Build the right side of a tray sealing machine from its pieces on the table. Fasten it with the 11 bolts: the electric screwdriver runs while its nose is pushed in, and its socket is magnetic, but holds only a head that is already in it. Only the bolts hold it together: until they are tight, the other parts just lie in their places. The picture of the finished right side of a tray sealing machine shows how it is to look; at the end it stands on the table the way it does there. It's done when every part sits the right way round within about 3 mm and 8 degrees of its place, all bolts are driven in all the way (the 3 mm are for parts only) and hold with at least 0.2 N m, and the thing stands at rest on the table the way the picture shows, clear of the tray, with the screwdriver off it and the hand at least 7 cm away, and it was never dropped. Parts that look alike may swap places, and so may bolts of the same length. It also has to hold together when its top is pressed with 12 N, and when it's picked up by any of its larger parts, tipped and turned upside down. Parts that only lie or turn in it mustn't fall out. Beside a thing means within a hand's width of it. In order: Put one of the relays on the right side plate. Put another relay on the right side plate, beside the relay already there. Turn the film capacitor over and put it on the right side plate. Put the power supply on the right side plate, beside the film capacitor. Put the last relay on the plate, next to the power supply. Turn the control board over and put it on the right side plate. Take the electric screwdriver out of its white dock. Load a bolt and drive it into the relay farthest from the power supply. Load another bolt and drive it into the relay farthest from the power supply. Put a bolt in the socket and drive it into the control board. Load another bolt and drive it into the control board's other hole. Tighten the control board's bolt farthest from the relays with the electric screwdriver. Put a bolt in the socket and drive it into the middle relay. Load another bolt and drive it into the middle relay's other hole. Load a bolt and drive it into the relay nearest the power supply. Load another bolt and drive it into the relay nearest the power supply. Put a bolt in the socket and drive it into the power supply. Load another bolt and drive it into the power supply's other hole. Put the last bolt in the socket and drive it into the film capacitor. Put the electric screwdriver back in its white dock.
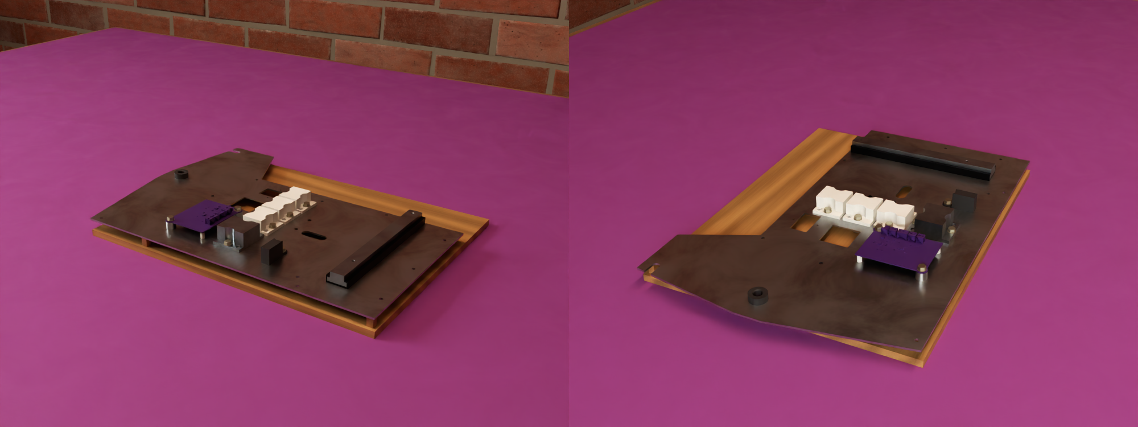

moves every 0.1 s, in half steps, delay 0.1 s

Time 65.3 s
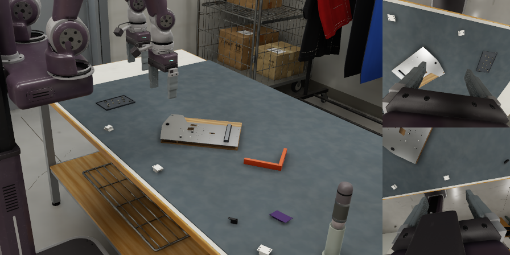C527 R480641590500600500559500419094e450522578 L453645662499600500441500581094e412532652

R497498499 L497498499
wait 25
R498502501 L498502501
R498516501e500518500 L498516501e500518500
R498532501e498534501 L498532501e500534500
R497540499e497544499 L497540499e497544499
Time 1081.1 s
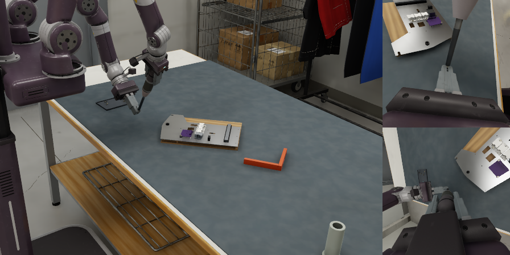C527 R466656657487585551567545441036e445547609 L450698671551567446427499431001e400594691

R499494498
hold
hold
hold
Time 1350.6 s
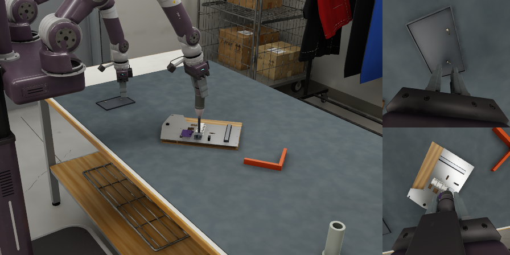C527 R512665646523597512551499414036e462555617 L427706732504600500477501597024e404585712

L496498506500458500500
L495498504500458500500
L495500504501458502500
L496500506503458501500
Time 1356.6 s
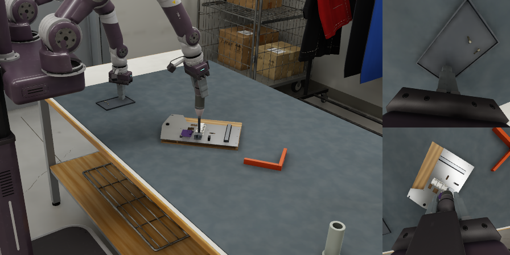C527 R512665646523597512551499414036e462555617 L425711735501600505405499532000e404590713

hold
L499498498500500500514
L499498498500500500509
hold
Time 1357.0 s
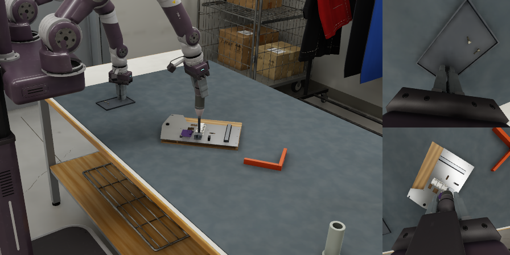C527 R512665646523597512551499414036e462555617 L425711735501600504405499532014e404590713

L500500500
L500496500500500500504
L500486500
L497478499500500500514
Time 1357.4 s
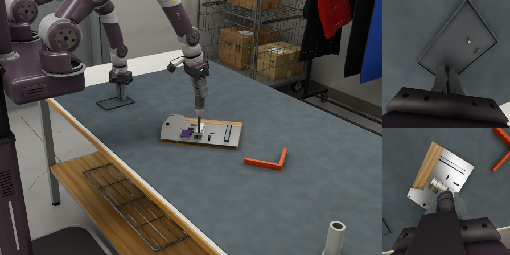C527 R512665646523597512551499414036e462555617 L425710735501600504405500532012e404589713

L497478499
L500482500
L500490500
hold
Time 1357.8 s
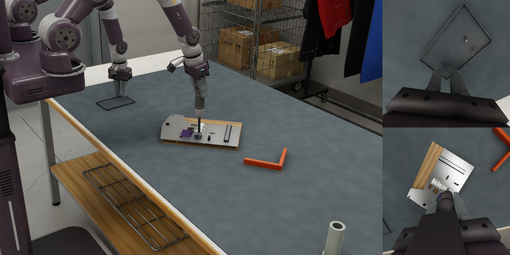C527 R512665646523597512551499414036e462555617 L425706735501600504405499533023e403585712

hold
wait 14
L499486498
L498470496500502500500
L497458493500516500500
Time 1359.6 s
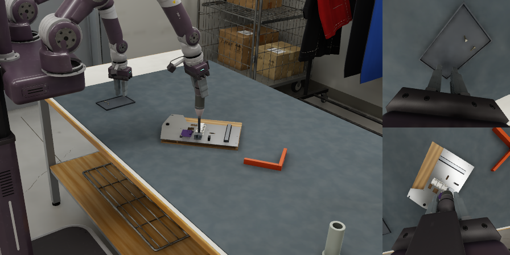C527 R512665646523597512551499414036e462555617 L425705735501600504405499532023e403584712

L493454490501534502500
L492468488499546503500
L492488486497554503500
L491498484497558503500
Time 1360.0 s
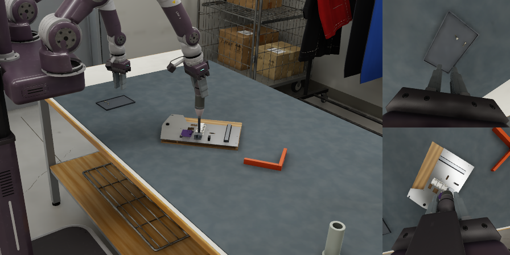C527 R512665645523597512551499414036e462555617 L423697733501600504418499557023e402576711

L491498484499558503500
L491498484498558501500
L492498484498558501500
L492498484498558501500
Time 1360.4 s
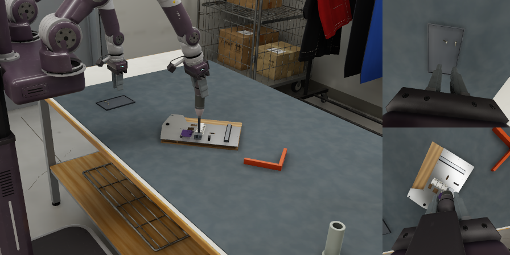C527 R512665646523597512551499414036e462555617 L421697730502600502451499587023e402574711

L491500484498558501500
L491500484500558500500
L492498484500558500500
L492498484498558501500
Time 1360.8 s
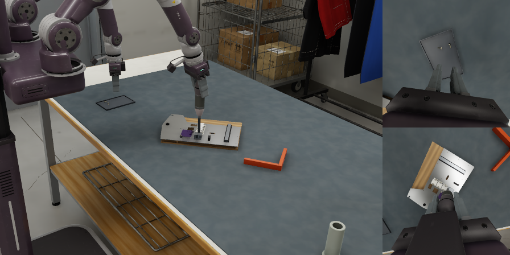C527 R512665646523597512551499414036e462555617 L420697727502600500488500599023e401574710

L492498484498558501500
L491498484500558500500
L491498484499558498500
L492500486497558499500
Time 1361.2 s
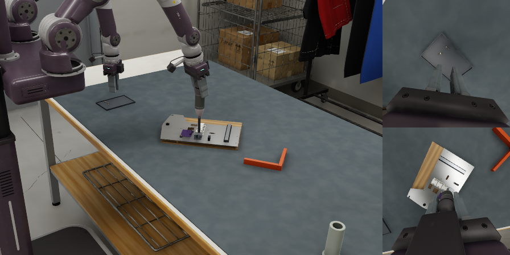C527 R512665646523597512551499414036e462555617 L418696723502600499537501593023e401573709

L491500484498558501500
L492498484499558498500
L492498484499558498500
L491498484499556498500
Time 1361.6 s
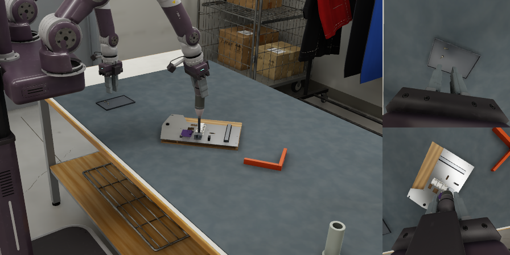C527 R512665646523597512551499414036e462555617 L417696721502600497570501572023e400573708

L492502486499554498500
L492518484499542498500
L492536482499528498500
L491540484499516498500
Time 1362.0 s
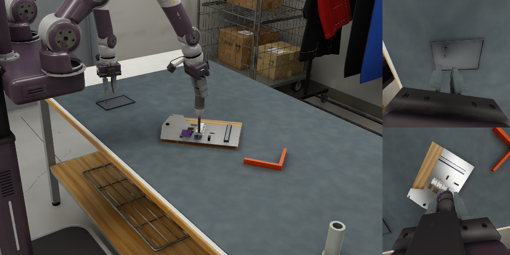C527 R512665646523597512551499414036e462555617 L415699717501600495593501538023e400576707

L494530492
L496516495500500500500
hold
hold
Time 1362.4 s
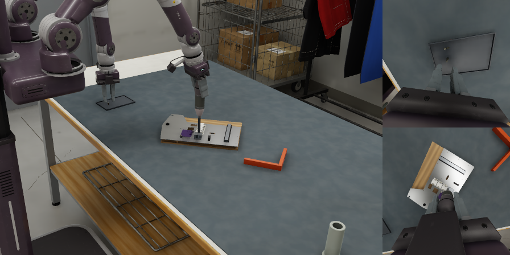C527 R512665646523597512551499414036e462555617 L414705715502600494594500533023e400580707

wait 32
L499498498500500500486
L498502501
L497506503
L497510503
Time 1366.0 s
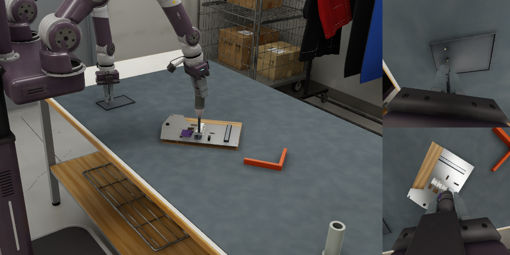C527 R512665646523597512551499414036e462555617 L413705715502600495594500534009e400581707

L496510502
L498510501
L498510501
L498510501
